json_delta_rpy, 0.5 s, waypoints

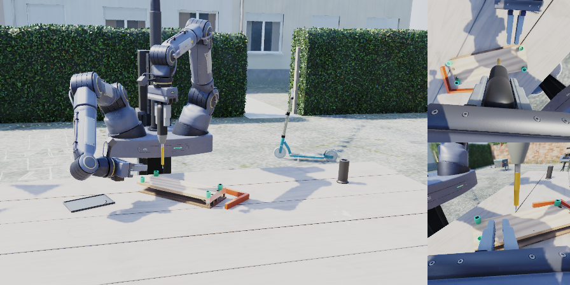R 480 -125 109, -49 85 -20, 87 50 2, 12. L 482 -51 270, 0 0 -100, -88 -47 0, 36. Base. Camera 1891 -265 538, -94 26 -23, 27 96 2

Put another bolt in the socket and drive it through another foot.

{"right": {"position": {"x": 16.6, "y": -42.2, "z": -26.2}, "rotation": {"roll": -19.2, "pitch": -19.8, "yaw": 7.8}}, "left": {"position": {"x": 90.2, "y": 85.9, "z": -24.3}, "rotation": {"roll": 0.0, "pitch": -0.1, "yaw": 0.0}, "grip": 0.18}, "base": {"forward": 0.0, "left": -0.1, "turn_left": 0.0}}
